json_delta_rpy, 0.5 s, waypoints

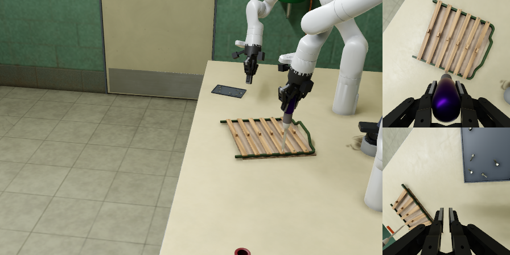R 484 -363 112, 4 45 -89, -39 -82 -42, 10. L 352 104 218, 13 -16 -98, -80 -60 0, 36. Camera 543 1535 884, 9 -87 -48, -99 -12 3

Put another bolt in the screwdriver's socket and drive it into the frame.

{"right": {"position": {"x": 14.0, "y": -22.2, "z": -9.4}, "rotation": {"roll": -8.3, "pitch": 11.1, "yaw": -31.9}}, "left": {"position": {"x": -0.1, "y": 0.0, "z": 0.9}, "grip": 0.00}}
